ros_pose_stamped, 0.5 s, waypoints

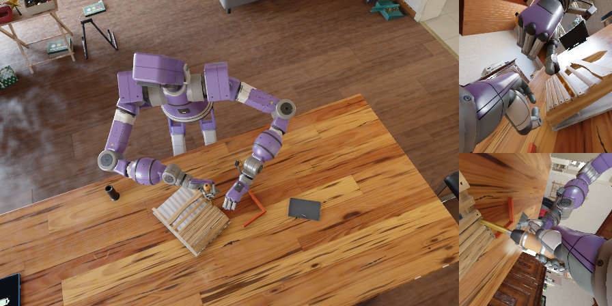R 532 116 957, 84 39 -39, -44 90 -4, 0, tips 66 96 78, 21 31 75, 5 28 62, -11 27 53. L 518 176 867, 34 -29 -89, -68 57 -45, 3, tips 17 -34 106, 19 -60 108, 6 -44 74, -10 -40 66. Base. Camera 1203 229 2397, -54 -2 -84, 8 99 -7
right_pose: {position: {x: 0.5323, y: 0.1162, z: 0.9572}, orientation: {x: -0.198, y: 0.809, z: 0.106, w: 0.542}}
right_gripper: {position: 0.0000}
right_thumb: {thumb_x: 0.0661, thumb_y: 0.0957, thumb_z: 0.0784}
right_index: {index_x: 0.0212, index_y: 0.0315, index_z: 0.0749}
right_middle: {middle_x: 0.0050, middle_y: 0.0283, middle_z: 0.0617}
right_ring: {ring_x: -0.0114, ring_y: 0.0273, ring_z: 0.0526}
left_pose: {position: {x: 0.5177, y: 0.1762, z: 0.8671}, orientation: {x: -0.411, y: 0.882, z: -0.210, w: 0.098}}
left_gripper: {position: 0.0029}
left_thumb: {thumb_x: 0.0172, thumb_y: -0.0339, thumb_z: 0.1064}
left_index: {index_x: 0.0186, index_y: -0.0599, index_z: 0.1077}
left_middle: {middle_x: 0.0064, middle_y: -0.0437, middle_z: 0.0743}
left_ring: {ring_x: -0.0098, ring_y: -0.0402, ring_z: 0.0657}
base: {forward: 0.0000, left: 0.0000, turn_left: 0.000}

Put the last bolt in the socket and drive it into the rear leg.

right_pose: {position: {x: 0.5310, y: 0.1148, z: 0.9633}, orientation: {x: -0.197, y: 0.808, z: 0.106, w: 0.545}}
right_thumb: {thumb_x: 0.0644, thumb_y: 0.0955, thumb_z: 0.0799}
right_index: {index_x: 0.0209, index_y: 0.0315, index_z: 0.0694}
right_middle: {middle_x: 0.0057, middle_y: 0.0302, middle_z: 0.0591}
right_ring: {ring_x: -0.0115, ring_y: 0.0297, ring_z: 0.0502}
left_pose: {position: {x: 0.5179, y: 0.1763, z: 0.8669}, orientation: {x: -0.411, y: 0.882, z: -0.210, w: 0.098}}
left_thumb: {thumb_x: 0.0171, thumb_y: -0.0339, thumb_z: 0.1064}
left_index: {index_x: 0.0186, index_y: -0.0598, index_z: 0.1077}
left_middle: {middle_x: 0.0065, middle_y: -0.0437, middle_z: 0.0738}
left_ring: {ring_x: -0.0098, ring_y: -0.0399, ring_z: 0.0650}
